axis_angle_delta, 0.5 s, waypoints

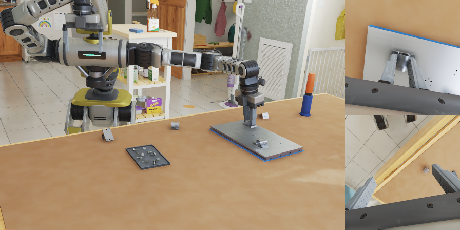R 340 18 1053, 0 0 -100, -1 100 0, 110. L 352 653 804, -9 16 -98, 86 51 0, 23. Base. Camera 1668 319 1285, -94 2 -34, 1 100 4

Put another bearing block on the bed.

right position: 0.0 0.0 0.0
left position: 0.0 -0.1 -0.3; rotation: -0.76 0.55 0.35 0.1; gripper: 0.0
base: 0.0 0.0 0.0
